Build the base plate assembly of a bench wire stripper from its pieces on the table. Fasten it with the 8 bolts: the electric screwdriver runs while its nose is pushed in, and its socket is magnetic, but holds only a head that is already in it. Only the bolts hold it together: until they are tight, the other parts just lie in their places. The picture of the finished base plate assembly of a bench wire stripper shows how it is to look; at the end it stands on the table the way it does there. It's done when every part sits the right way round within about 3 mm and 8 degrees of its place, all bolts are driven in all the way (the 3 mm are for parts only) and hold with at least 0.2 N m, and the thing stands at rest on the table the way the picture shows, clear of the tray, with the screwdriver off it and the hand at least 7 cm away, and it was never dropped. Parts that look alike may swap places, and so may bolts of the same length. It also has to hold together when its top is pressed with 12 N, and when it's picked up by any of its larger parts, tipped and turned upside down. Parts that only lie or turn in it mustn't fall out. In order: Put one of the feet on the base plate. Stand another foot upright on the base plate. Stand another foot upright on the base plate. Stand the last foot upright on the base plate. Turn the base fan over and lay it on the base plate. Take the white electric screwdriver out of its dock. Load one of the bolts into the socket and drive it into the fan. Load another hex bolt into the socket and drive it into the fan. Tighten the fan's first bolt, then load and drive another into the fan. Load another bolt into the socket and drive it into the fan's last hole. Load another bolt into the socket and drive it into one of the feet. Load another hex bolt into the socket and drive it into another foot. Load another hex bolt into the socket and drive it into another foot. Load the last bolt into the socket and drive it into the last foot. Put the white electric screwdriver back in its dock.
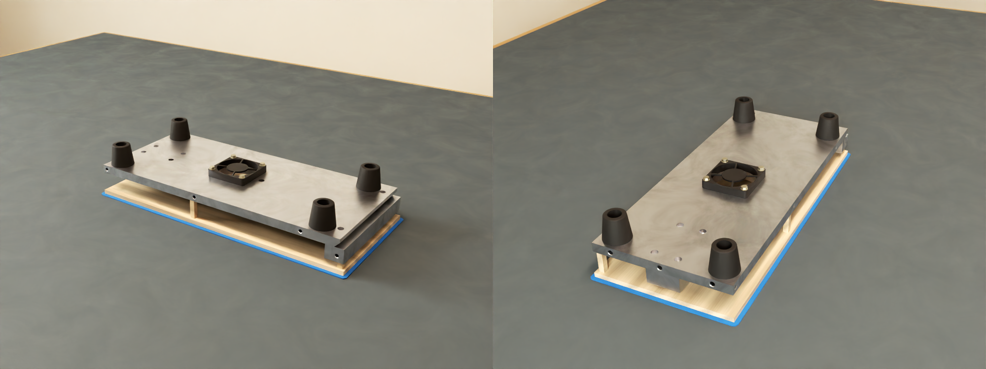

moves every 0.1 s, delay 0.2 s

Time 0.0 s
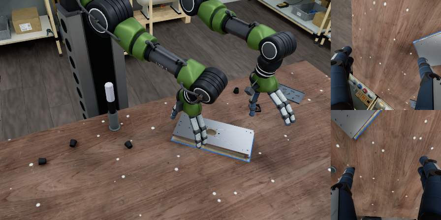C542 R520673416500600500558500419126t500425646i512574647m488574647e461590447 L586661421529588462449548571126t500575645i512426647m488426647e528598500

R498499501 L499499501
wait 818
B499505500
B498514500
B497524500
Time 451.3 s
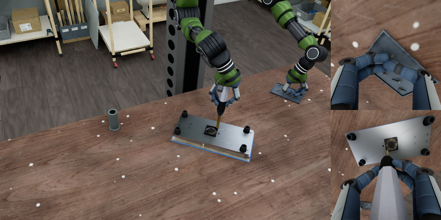C542 R557682461501600499409501541019t500484645i512520646m488518646e523641552 L659726528521598500402521501000t500503628i512496630m488495630e629632598

hold
hold
hold
hold
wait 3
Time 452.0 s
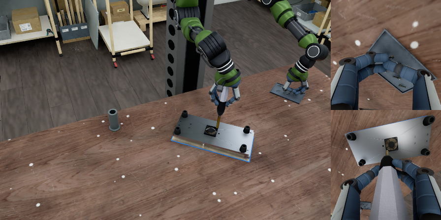C542 R557682461501600499409501541019t500484645i512520646m488518646e523641552 L659724528521598500402521501000t500503628i512496630m488495630e628632599

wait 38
R500498502 L500496500
R500490502 L499487500499500501500
R504480502500499500500 L497478497496499503500
R513470500499497500500 L492471490490496510500
R524463499499494500500 L486468482483494517500
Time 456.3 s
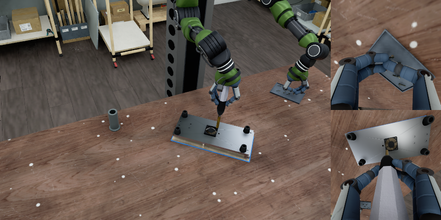C542 R557680461501600500409501541019t500483645i512520646m488518646e523641552 L659721527520598499402520500000t500503628i512496630m488495630e628633600

R535460499500492500500 L482467475479492522500
R544458499500491500500 L481468471476491525500
R548458500500490500500 L480469470475491526500
R550459501500489500500 L479470470475491526500
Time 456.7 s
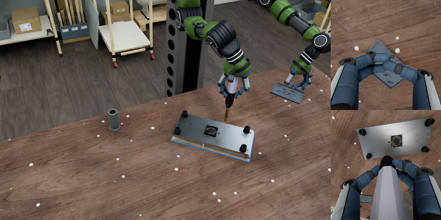C542 R567668460501600499406501533019t500483645i512520646m488518646e527639546 L653711519500598479400498490000t500503628i512497630m488495630e628635605

R551459505500489500500 L479469470475491525500
R552459508499489500500 L478469470475491525500
R552461511499490500500 L479469470474491525500
R552462514499489500500 L480470469474491526500
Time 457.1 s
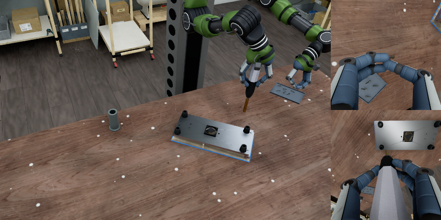C542 R585655461501600499402501521019t500483645i512520646m488518646e535635538 L646700508477584451407466486000t500503628i512497630m488495630e629636607

R552465517500489500500 L480469469474491526500
R552466519500489500500 L479468467475491526500m500503499
R551467523500490500500 L477468468475491526500
R550467526500489499500 L477470470476491524500
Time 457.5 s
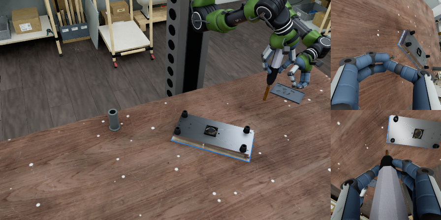C542 R602643466500600498400501509019t500483645i512520646m488518646e544631532 L639690496462556427423437492000t500503628i512497630m488495630e630635605

R550467529500489499500 L481474475479492521500
R549469531499489499500 L485481482484493516500t500498499
R548471534499490500500 L492488490
R544474534499490500500 L495494496
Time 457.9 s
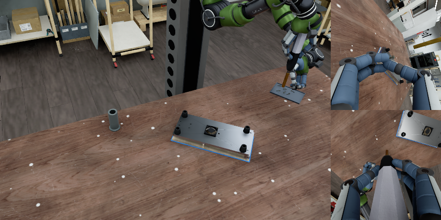C542 R619633475501600498400501496019t500484645i512520646m488518646e554626530 L632680486459526413441419504000t500503628i512497630m488496630e631631597

R536478530500492500500
R525485523500494500500 L499498501499500501500t500500501m500502500
R514491513 Lm500502499
Lt500497499i500502499m500504498
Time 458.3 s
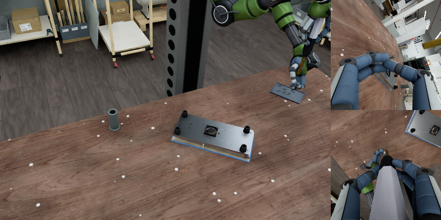C542 R632626485501600497401500486019t500484645i512520646m488518646e563622531 L631679485459521411444417506000t500503628i512497630m488496631e631630595

Lt500498499m500503498
R499498501 Lt500501500i500500499m500501499
Li500499500
Li500501500
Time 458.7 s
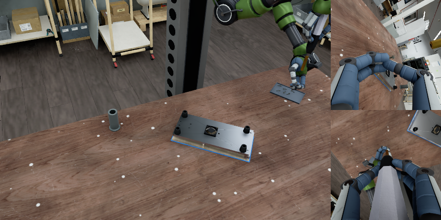C542 R634625487501600498401501485019t500484645i512520646m488518646e564622532 L631679485459521411445417506000t500503628i512497630m488496631e631629594

Lt500499499i500502499m500503498
Lt500498499
Lt500495498i500503498m500505498
Lt500499500i500501499m500502499
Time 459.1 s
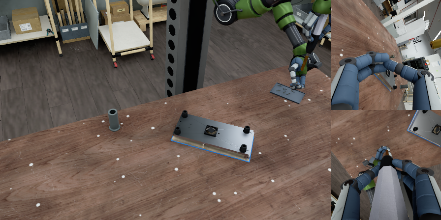C542 R634625487501600498401501485019t500484645i512520646m488518646e564622532 L631679485459521411445417506000t500504628i512497630m488496630e631629594

hold
Li500500499m500501499
hold
Lm500502499
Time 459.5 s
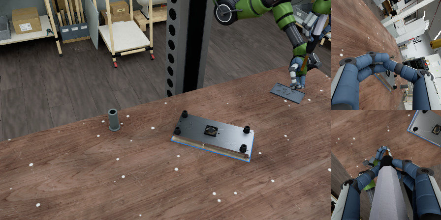C542 R634625487501600498401501485019t500484645i512520646m488518646e564622532 L631679485459521411445417506000t500503628i512497630m488496631e631629594

Lt500496498i500504498m500505498
Lt500498499i500503499m500503498
hold
Lt500501501i500499500m500500499
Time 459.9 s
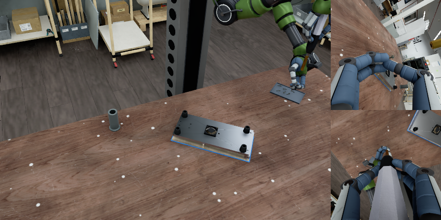C542 R634625487501600498401501485019t500484645i512520646m488518646e564622532 L631679485459521411445417506000t500503628i512497630m488496631e631629594

Li500499500
Li500500499
Li500501499m500502499
hold
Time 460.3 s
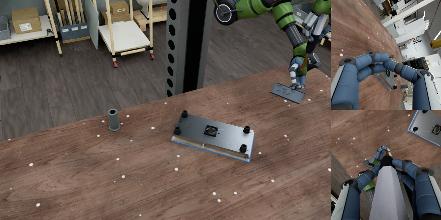C542 R634625487501600498401501485019t500484645i512520646m488518646e564622532 L631679485459521411445417506000t500504629i512496631m488495631e631629594

hold
Li500501500m500501500
hold
hold
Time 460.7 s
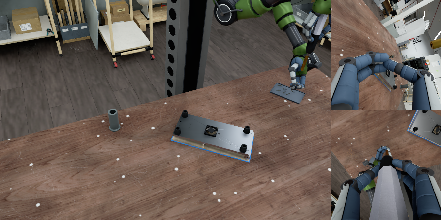C542 R634625487501600498401501485019t500484645i512520646m488518646e564622532 L631679485459521411445417506000t500504629i512496631m488496631e631629594

hold
hold
Lt500501500
Li500500499
hold
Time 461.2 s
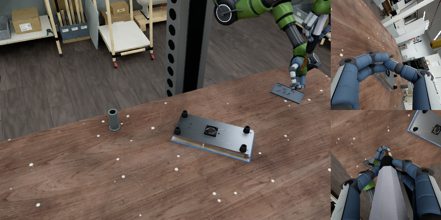C542 R634625487501600498401501485019t500484645i512520646m488518646e564622532 L631679485459521411445417506000t500504629i512496631m488496631e631629594

hold
Lt500499500
hold
hold
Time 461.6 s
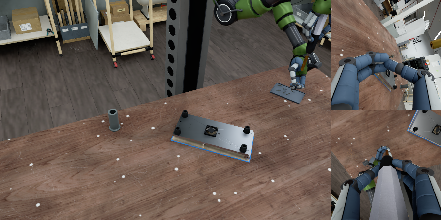C542 R634625487501600498401501485019t500484645i512520646m488518646e564622532 L631679485459521411445417506000t500505629i512496630m488496631e631629594

Lt500499500i500502500m500502499
hold
hold
Li500501499
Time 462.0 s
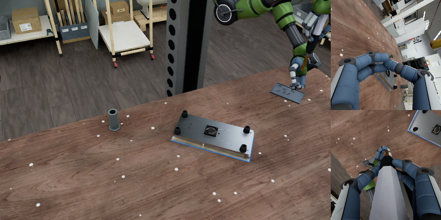C542 R634625487501600498401501485019t500484645i512520646m488518646e564622532 L631679485459521411445417506000t500504629i512496631m488496631e631629594

hold
hold
Lt500499500
hold
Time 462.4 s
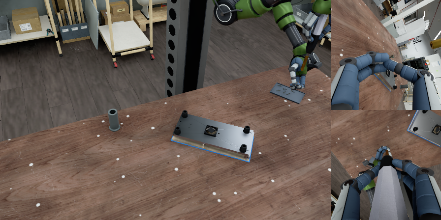C542 R634625487501600498401501485019t500484645i512520646m488518646e564622532 L631679485459521411445417506000t500504629i512497631m488496631e631629594

hold
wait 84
R500505500500495500500
R501515499501489501500
R502523498501483502500
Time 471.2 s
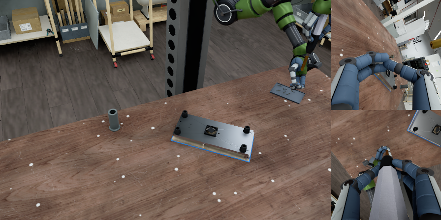C542 R634625487501600497401501484019t500484645i512520646m488518646e564622532 L631679485459521411445417506000t500504629i512497631m488496631e631629594

R502527498501481503500
R501524499501483502500
R500518500501489501500
R499511501
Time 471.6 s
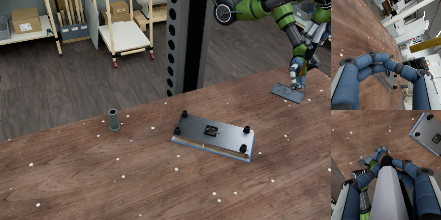C542 R635633486499600499406498467019t500484645i512520646m488518646e564622531 L631679485459521411445417506000t500504629i512497631m488496631e631629594

R499505501500498500500
R499502501
R499501501 L499498502
R499501502
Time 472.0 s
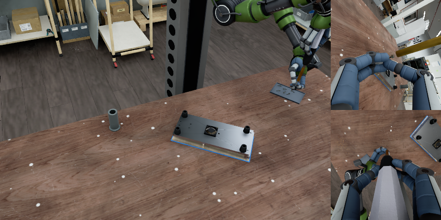C542 R635637485498600499408498461019t500484645i512520646m488518646e563622531 L631679485459521411444417506000t500504629i512497631m488496631e631629594

hold
L499498501
hold
hold
hold
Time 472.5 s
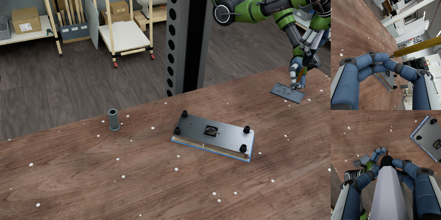C542 R635638486498600499408498461019t500484645i512520646m488518646e563622532 L631679485459521411445417506000t500504629i512497631m488496631e631630595

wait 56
R498499501
R497499501
hold
hold
R499498501
hold
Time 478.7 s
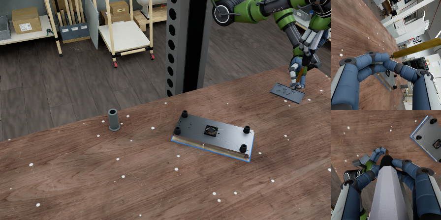C542 R634638486498600499408498461019t500484645i512520646m488518646e562623532 L631679485459521411445417506000t500504629i512497631m488496631e631630594

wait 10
R499500501
hold
hold
R499499502
hold
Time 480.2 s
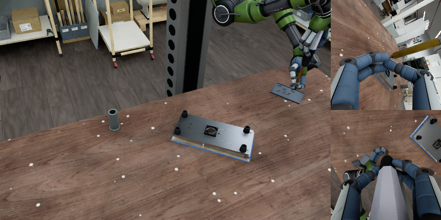C542 R634639486498600499408498461019t500484645i512520646m488518646e562623532 L631679485459521411445417506000t500504629i512497631m488496631e631630594

R499499502500502500500
R499499502500507500500
R499499501500505500500
R499499501500495500500
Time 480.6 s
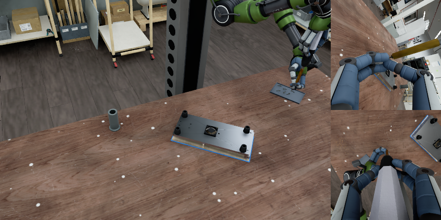C542 R634639486498600499407498463019t500484645i512520646m488518646e562623532 L631679485459521411445417506000t500504629i512497631m488496631e631630594

R500498500500491500500
R500498501500495500500
R500496501500500500500
R499494501
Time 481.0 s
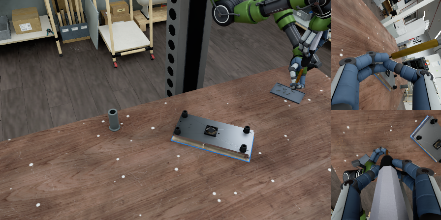C542 R634639486498600499409498459019t500484645i512520646m488518646e562623532 L631679485459521411445417506000t500504629i512496631m488496631e631630594

R499490501
R499486501
R499484501
R499484501 L499499501t500501500i500499500m500500499
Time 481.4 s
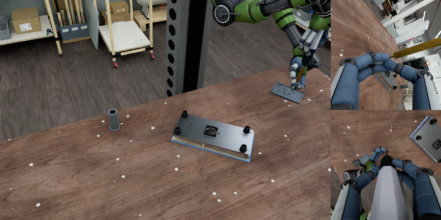C542 R634637486498600499408498460019t500484645i512520646m488518646e563622531 L631679485459521411445417506000t500504629i512497630m488496631e631630595

R500487501
hold
R499495501
Li500501500
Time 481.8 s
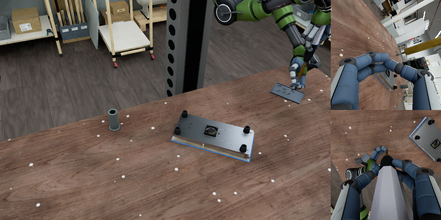C542 R634633486498600499408498460019t500484645i512520646m488518646e564621530 L631679485459521411445417506000t500504629i512496630m488495631e631629594

Lm500501500
hold
hold
hold
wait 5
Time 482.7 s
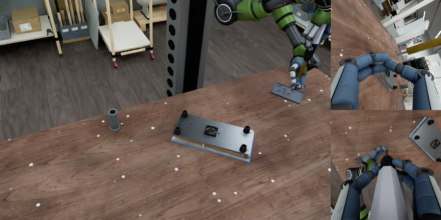C542 R634633486498600499408498460019t500484645i512520646m488518646e564621530 L631679485459521411445417506000t500505629i512497631m488496631e631629594

hold
hold
hold
hold
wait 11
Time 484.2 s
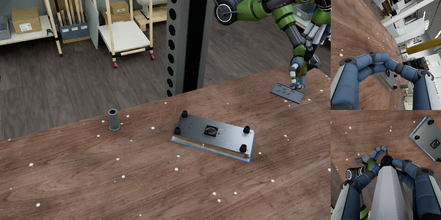C542 R634633486498600499408498460019t500484645i512520646m488518646e564621530 L631679485459521411445417506000t500505629i512497631m488496631e631629594

hold
hold
hold
hold
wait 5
